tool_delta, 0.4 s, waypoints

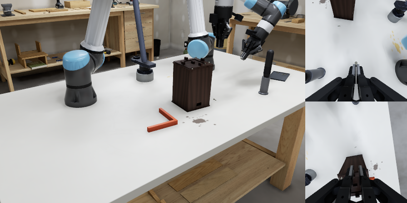R 293 260 1192, -1 100 0, 31 0 -95, 13. L 481 376 1398, -54 83 -15, -50 -17 85, 2. Camera 544, 0 42 91, 100 0 0

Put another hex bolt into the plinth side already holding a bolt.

R506498501500501502500 L640459524495541523498
